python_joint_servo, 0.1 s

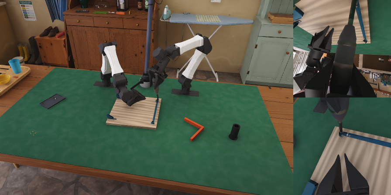R joints 36 23 110 43 45 97, 266 33 64, -36 60 -71, 86 51 -1, 12. L joints 52 -30 130 33 104 13, 263 94 156, 63 -41 -66, 54 84 0, 35. Camera 1441 267 916, -80 -15 -58, -18 98 0
right.servo_j([0.622, 0.395, 1.917, 0.750, 0.793, 1.696])
right.gripper.move(0.012)
left.servo_j([0.908, -0.522, 2.263, 0.579, 1.822, 0.226])
left.gripper.move(0.035)

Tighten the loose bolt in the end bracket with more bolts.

left.servo_j([0.907, -0.517, 2.276, 0.562, 1.827, 0.228])
left.gripper.move(0.025)
